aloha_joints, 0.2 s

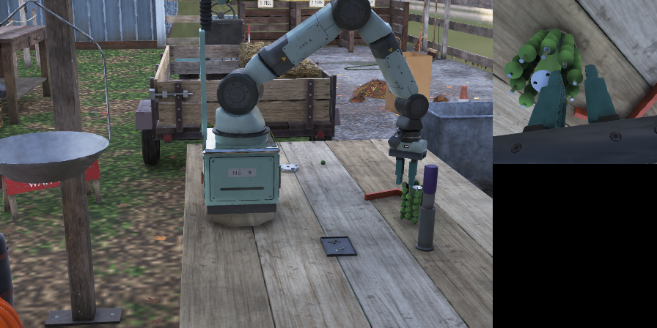R joints 14 47 12 106 -19 31 -45, 471 -73 117, -1 -1 -100, -83 56 1, 25. Camera -119 -1804 694, 7 96 -28, 100 -8 0
[0.246, 0.815, 0.213, 1.843, -0.329, 0.533, -0.777, 0.26]

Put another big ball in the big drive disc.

[0.246, 0.814, 0.213, 1.844, -0.328, 0.533, -0.778, 0.33]
